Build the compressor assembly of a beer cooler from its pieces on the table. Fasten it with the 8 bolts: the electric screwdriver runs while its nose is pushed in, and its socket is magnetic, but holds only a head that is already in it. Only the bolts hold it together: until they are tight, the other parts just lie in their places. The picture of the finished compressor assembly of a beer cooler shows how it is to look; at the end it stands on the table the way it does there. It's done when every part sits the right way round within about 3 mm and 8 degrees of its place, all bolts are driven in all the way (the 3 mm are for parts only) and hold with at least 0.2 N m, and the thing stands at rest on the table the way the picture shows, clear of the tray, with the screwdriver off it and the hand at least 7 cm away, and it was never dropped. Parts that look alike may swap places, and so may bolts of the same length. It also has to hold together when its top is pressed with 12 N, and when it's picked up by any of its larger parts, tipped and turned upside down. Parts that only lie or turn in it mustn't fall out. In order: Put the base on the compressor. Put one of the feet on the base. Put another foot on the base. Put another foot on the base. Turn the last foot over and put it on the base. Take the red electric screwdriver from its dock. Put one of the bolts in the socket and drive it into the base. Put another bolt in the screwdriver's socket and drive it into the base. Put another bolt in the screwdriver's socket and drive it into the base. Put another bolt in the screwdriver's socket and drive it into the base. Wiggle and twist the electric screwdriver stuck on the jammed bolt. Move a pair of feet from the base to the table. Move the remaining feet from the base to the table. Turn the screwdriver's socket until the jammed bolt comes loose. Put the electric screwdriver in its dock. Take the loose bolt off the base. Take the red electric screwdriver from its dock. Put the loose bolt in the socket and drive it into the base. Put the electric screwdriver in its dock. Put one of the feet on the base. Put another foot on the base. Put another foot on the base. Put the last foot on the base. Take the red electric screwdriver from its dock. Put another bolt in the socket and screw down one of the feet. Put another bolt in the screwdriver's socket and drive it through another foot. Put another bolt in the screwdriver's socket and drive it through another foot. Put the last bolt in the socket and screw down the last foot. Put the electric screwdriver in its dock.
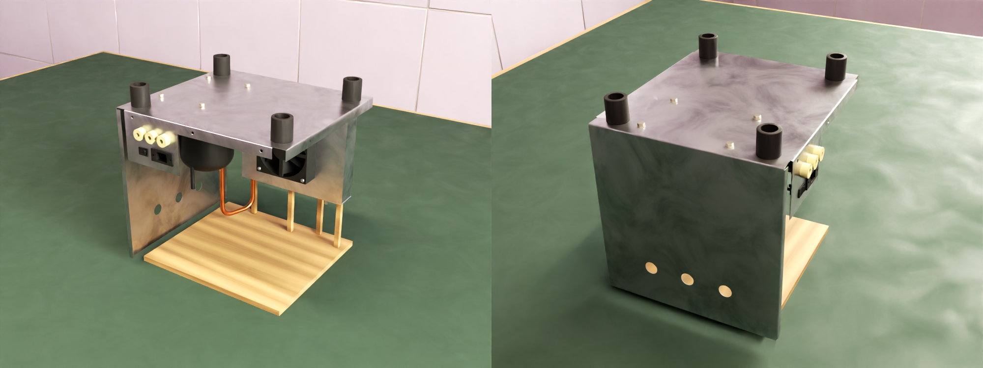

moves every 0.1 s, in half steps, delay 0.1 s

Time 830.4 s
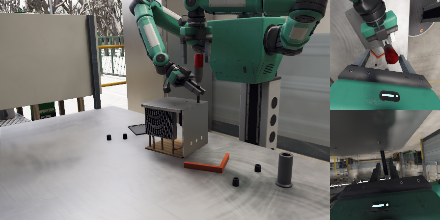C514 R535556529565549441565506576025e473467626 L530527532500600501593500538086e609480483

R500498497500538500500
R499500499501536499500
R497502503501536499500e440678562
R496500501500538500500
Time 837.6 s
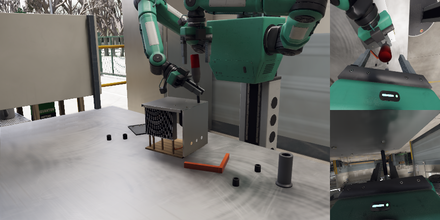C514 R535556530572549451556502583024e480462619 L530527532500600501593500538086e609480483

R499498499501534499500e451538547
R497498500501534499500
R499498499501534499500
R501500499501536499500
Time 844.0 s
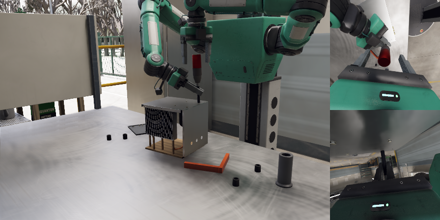C514 R536556531584550482523496597010e487463609 L530527532500600501593500538086e609479483

hold
R497498503500500500514
hold
R497498503
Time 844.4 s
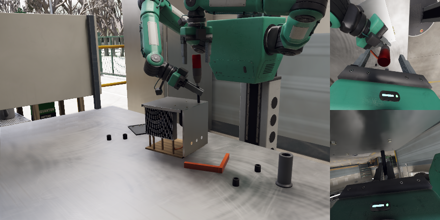C514 R535556531585550482523496597024e487464609 L530527532500600501593500538086e609479483

hold
R501498501499504501500
R501498499500516500500
R500498500500530500500
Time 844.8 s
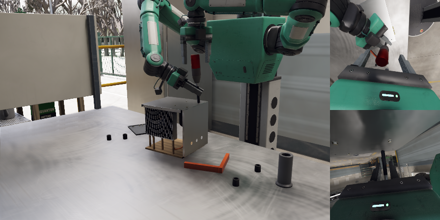C514 R535556530583551478528496596024e486463610 L530527532500600501593500538086e609479483

R499498499500538500500
R499498499500538500500
R499498499500538500500
R499498499500538500500
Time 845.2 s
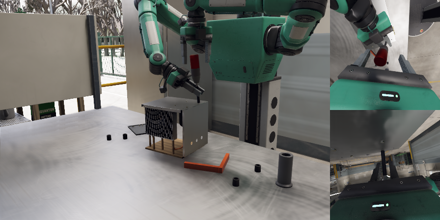C514 R535556529574551455554496584024e480462618 L530527532500600501593500538086e609479483

R499498499500538500500
R499498499499536499500
R497498500499536499500
R497498500500536500500
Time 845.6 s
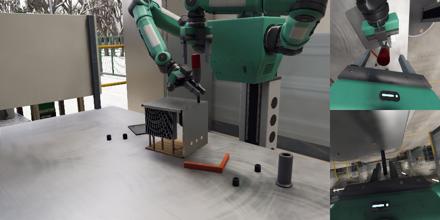C514 R534556528559550436575496566024e470470629 L530527532500600501593500538086e609480483

R500500500500536500500
R497500500500536500500e437680562
R492500500500538500500
R493498498500540500500
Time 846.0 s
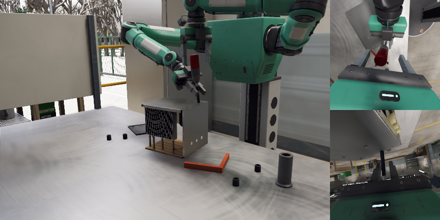C514 R533556528540551423590496543024e457504641 L529527532500600501593500538086e609480484

R496498498500538500500
R497500500499538501500
R497500500497538500500
R497498500499534499500e514544477
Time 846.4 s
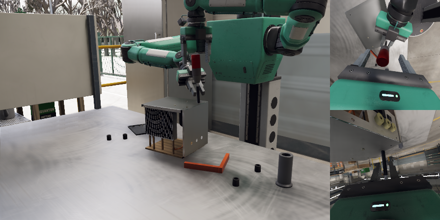C514 R532556528516550415599496516024e458523641 L530527532500600501593500538086e609480484

R499498501500522500500
hold
hold
R501498501500500500476
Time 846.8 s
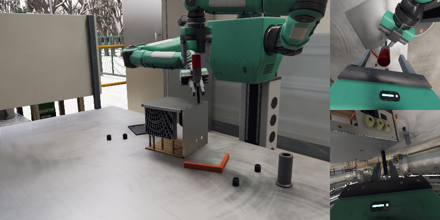C514 R532556528508550414600495506024e459526638 L530527532500600501593500538086e609480483

hold
hold
hold
hold
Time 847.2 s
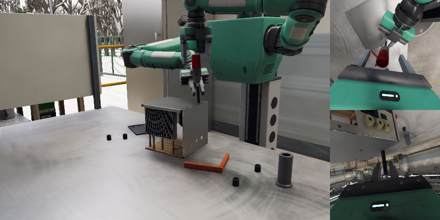C514 R532556528508550414600495506011e459526638 L530527532500600501593500538086e609480484

hold
hold
hold
R499498501499500501500
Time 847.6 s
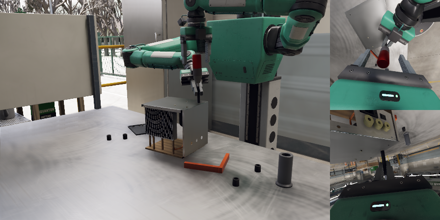C514 R532556528508550414600495507010e459526638 L530527532500600501593500538086e609480484

R501500501499490501500
R504500502501474501500
R504500502501464501500
R505502503501462501500
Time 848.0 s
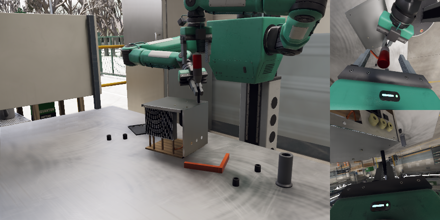C514 R532556528522550416597495522010e458520641 L529527532500600501593500538086e609480484

R505502503501462501500
R507502505500462503500
R508502503500464503500
R511502503501466501500
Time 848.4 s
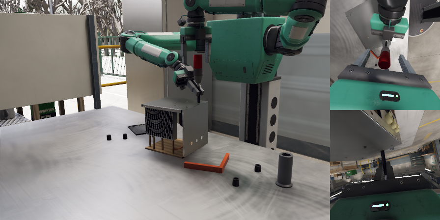C514 R534556528545549426587495549010e458499641 L529527532500600501593500538086e609480483

R507502502500470503500e572308425
R506500500500468503500e594326413
R504500502501466504500
R505500503501462504500e566438438
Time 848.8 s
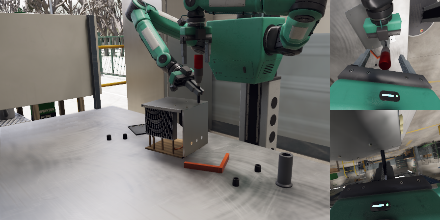C514 R534556529562549439572494569010e474465625 L530527532500600501593500538086e609479483

R504500504500462503500
R504500504497462503500
R505498506497464503500
R505498506499464501500
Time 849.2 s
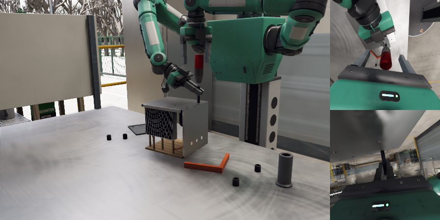C514 R535556530576550459550495586010e483461616 L530527532500600501593500538086e609480484

R504498504499464501500
R504498504499464501500
R504498504499470501500
R503498503497482500500
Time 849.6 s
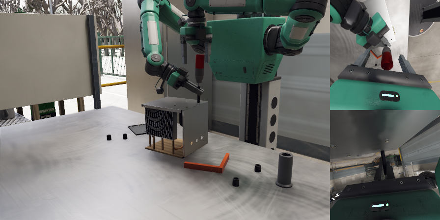C514 R535556531584551482525494597010e488463609 L530527532500600501593500538086e609480484

hold
hold
hold
hold
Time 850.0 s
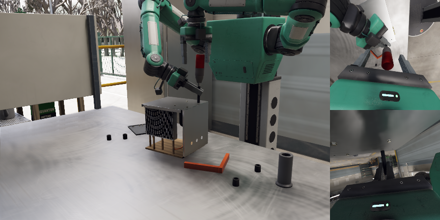C514 R535556531585550482524495597010e488463608 L530527532500600501593500538086e609480484

hold
hold
hold
hold
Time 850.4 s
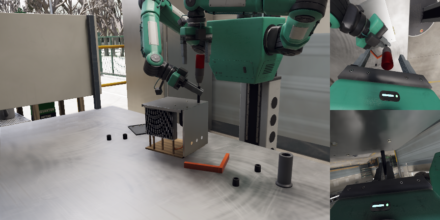C514 R535556531585550482524495597010e488463608 L530527532500600501593500538086e609480484

hold
hold
hold
hold
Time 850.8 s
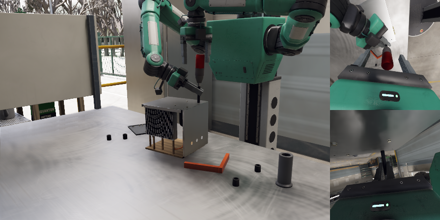C514 R535556531585550482524494597010e488463608 L530527532500600501593500538086e609480484

hold
hold
hold
hold
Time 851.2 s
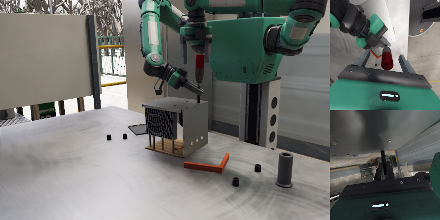C514 R535556531585550482524495597010e488463608 L530527532500600501593500538086e609480484

hold
hold
hold
hold
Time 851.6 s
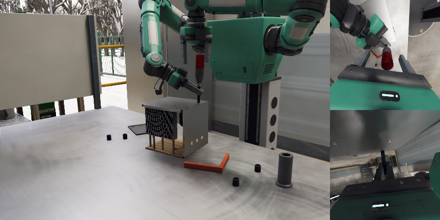C514 R535556531585550482524495597010e488463608 L530527532500600501593500538086e609480484

R500498500499500501515
hold
hold
hold
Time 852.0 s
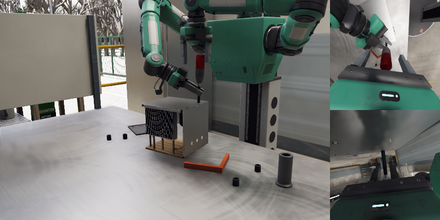C514 R535556530584551482524495597025e488463608 L530527532500600501593500538086e609480483

R503498503500506500500
R501498501500518500500
R500498500499530501500
R499498499497536503500
